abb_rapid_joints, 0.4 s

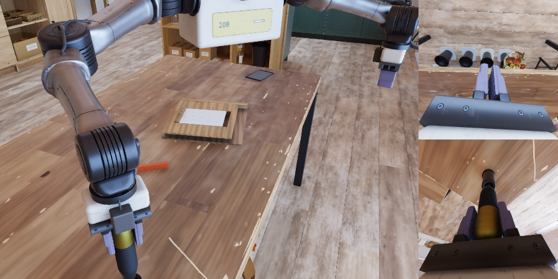R joints 73 54 -83 62 -96 80 6, 597 -504 215, -1 0 -100, -4 100 0, 36. L joints 48 66 -50 128 77 -100 90, 390 317 290, 1 0 -100, 56 -83 0, 7. Torso joints 420. Base. Camera 1029 -537 650, -78 35 -51, 41 91 0
T_ROB_R: MoveAbsJ [73.2,53.7,-82.9,61.7,-95.8,80.3,5.8], vmax, fine, tool0;
T_ROB_R: g_MoveTo 35.6;
T_ROB_L: MoveAbsJ [47.6,65.7,-50.2,128.5,77.1,-99.8,89.7], vmax, fine, tool0;
T_ROB_L: g_MoveTo 6.6;
Set_torso [419.7];
Set_base [0.0,0.0,0.0];

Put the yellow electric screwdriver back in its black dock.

T_ROB_R: MoveAbsJ [71.3,52.6,-83.1,60.0,-96.0,78.2,5.2], vmax, fine, tool0;
T_ROB_R: g_MoveTo 0.3;
T_ROB_L: MoveAbsJ [47.6,65.7,-50.3,128.4,77.1,-99.8,89.7], vmax, fine, tool0;
T_ROB_L: g_MoveTo 8.3;
Set_base [-0.1,0.1,0.0];
